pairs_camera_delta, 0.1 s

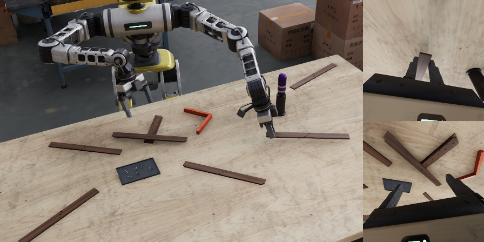R -165 -55 1781, 30 87 39, 64 -49 59, 110. L 350 44 1754, 37 77 52, 13 -59 79, 28. Base. Camera 1139, -7 -81 -59

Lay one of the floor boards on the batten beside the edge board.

R: position x=+0 y=+0 z=+0 | L: position x=-1 y=-17 z=-12 rotation rx=+0.1 ry=+0.0 rz=+0.0 grip=-13 | base forward=+0 left=+0 turn_left=+0.0
